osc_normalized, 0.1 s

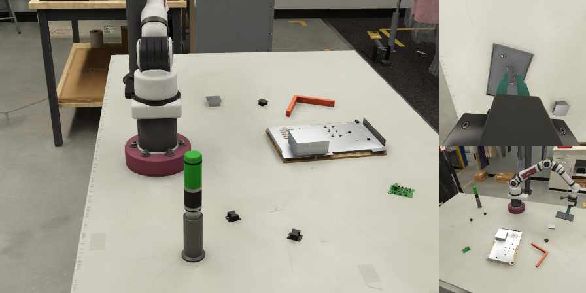R 15 473 801, 1 -3 -100, 100 0 1, 18. Camera 1 -1324 1496, 11 88 -47, 99 -11 2

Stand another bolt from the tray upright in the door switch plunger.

[-0.022, 0.024, -0.022, 0.007, 0.002, 0.013, 0.55]
